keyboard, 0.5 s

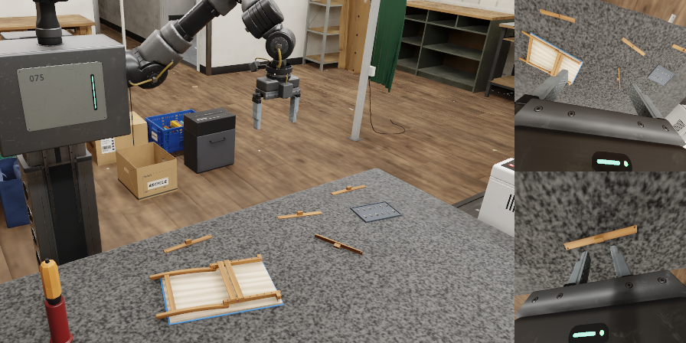R -644 773 801, -1 100 -1, -82 -1 -58, 38. L 72 447 1221, 0 100 0, 82 0 57, 110. Base. Camera 829, 2 44 90, 100 -5 0

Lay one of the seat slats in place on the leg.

R> d6 f33 s8 q1
